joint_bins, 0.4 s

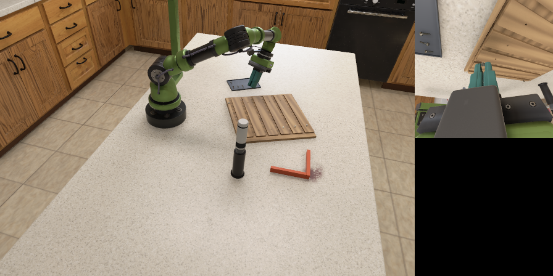R joints -3 60 65 86 -89 118 -23, 317 242 78, -22 -38 -90, 86 -52 0, 6. Camera 465 -931 772, -22 72 -66, 95 30 1

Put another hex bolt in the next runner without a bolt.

194 128 160 164 138 79 210 1
